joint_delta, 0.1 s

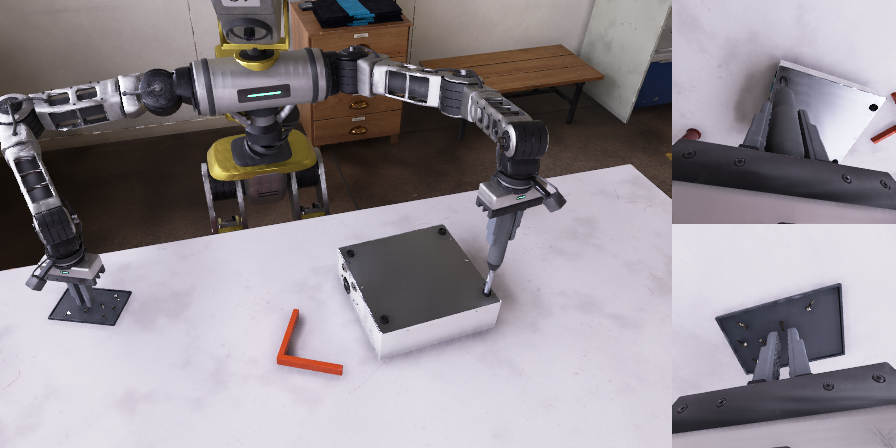R joints 39 89 -59 108 -97 71 43, 334 -449 790, 0 0 -100, -40 -92 0, 11. L joints 99 37 -84 46 -93 103 16, 576 363 1001, 0 0 -100, 13 -99 0, 30. Torso joints 351. Base. Camera 1271 -139 1710, -74 19 -65, 25 97 0

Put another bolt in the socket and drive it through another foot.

R491493494493494488523500 L514495501494501516499470
